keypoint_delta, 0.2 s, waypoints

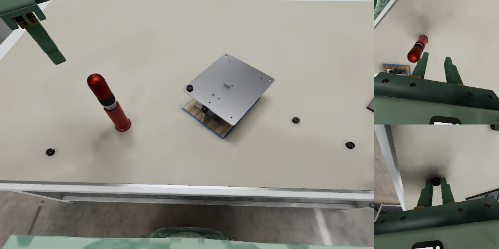R 561 434 144, 32 94 14, -41 0 91, 19. L -255 212 288, 0 100 0, -63 0 78, 36. Base. Camera 448, 0 86 51, 100 0 0

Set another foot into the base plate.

R498487501498501505502501496 L500500500 B500500500
